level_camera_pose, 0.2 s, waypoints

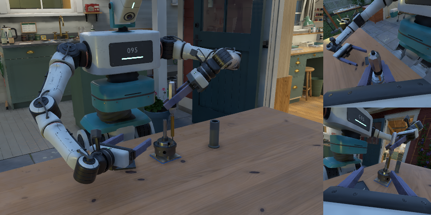R -101 427 983, 43 6 90, 90 0 -43, 100. L 17 331 1095, -77 64 -3, -4 0 100, 30. Base. Camera 540, 0 30 95, 100 1 0
R475607496543506590590500457100 L504583524423564497496500600030 B500500500

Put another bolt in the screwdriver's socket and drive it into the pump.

L504584524423564497496500600000
